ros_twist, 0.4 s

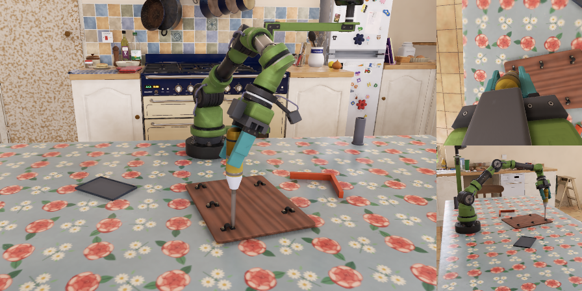R 564 11 181, 13 -43 -89, -98 -22 -4, 41. Camera 1259 -83 433, -95 9 -31, 9 100 1

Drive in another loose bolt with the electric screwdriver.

twist: {linear: {x: 0.000, y: 0.000, z: 0.000}, angular: {x: 0.00, y: 0.00, z: 0.00}}
gripper: {position: 0.001}
